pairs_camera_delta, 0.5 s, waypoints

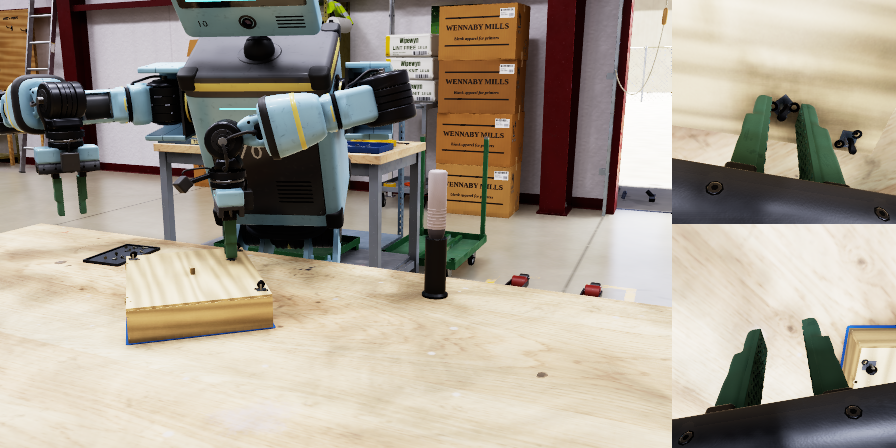R -516 -31 1320, 0 97 23, 87 -12 48, 29. L -199 48 1278, 1 97 22, -24 -21 95, 21. Base. Camera 1168, -1 -97 -22

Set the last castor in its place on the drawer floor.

L: position x=+0 y=+1 z=+0 grip=-21
